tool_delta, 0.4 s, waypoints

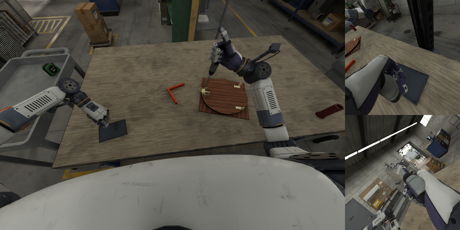R 131 257 422, -95 -15 -27, -24 -20 95, 0, tips 68 94 80, 21 36 65, 5 32 59, -11 29 56, -27 36 67. L -361 552 247, -5 97 -24, -94 4 33, 0, tips 18 -40 106, 19 -52 108, 7 -44 66, -10 -41 59, -21 -41 53. Base. Camera 607, 0 87 50, 100 0 0

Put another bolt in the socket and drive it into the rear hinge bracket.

R523523584522520498500t496503500i500500497m499504498r500502496l500501496 L445454455532529468500t501497498i500503498m500500500r500500500l500500500 B500500500
